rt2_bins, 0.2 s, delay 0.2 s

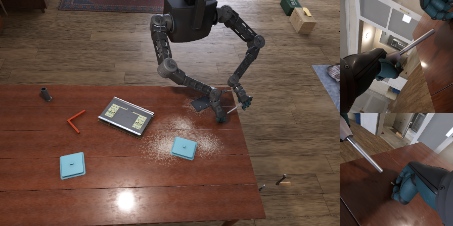R 601 31 -3, -1 14 -99, 100 7 0, 3, tips 18 34 106, 18 60 108, 7 43 73, -10 41 66. L 616 230 56, 57 39 -72, -82 28 -50, 0, tips 36 -63 103, 20 -35 70, 5 -33 70, -9 -31 65. Base. Camera 1382 -778 1419, -53 28 -80, 36 93 8

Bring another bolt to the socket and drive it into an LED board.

0 127 127 128 123 128 128 255 128 130 128 128 126 128 128 128 128 128 128 128 128 122 121 128 128 128 255 128 128 128 128 128 128 128 128 128 128 128 128 128 128 128
